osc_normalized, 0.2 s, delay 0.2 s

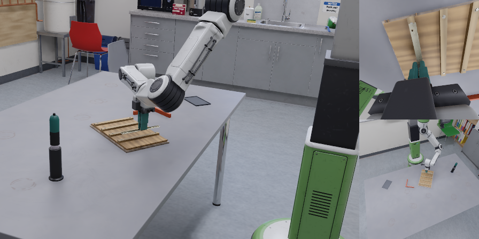R 633 -43 66, 0 0 -100, 84 -54 0, 7. Base. Camera -21 1425 682, 30 -89 -34, -94 -34 7

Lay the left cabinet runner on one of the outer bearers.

[0.001, 0.003, -0.021, 0.000, 0.000, 0.000, 0.91, 0.000, 0.000, 0.000]
